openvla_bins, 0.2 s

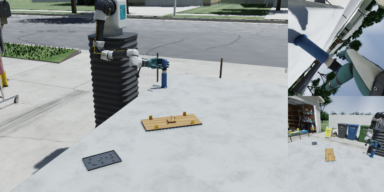R 149 -210 2061, 90 21 -38, 42 -22 88, 96, tips 15 -12 123, 21 106 124, 4 106 125, -13 107 121, -27 102 104. Base. Camera 692, -1 -94 -35

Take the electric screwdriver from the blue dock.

142 132 123 128 128 128 255 128 128 128 128 128 128 128 128 128 128 128 128 128 128 128 128 128 128
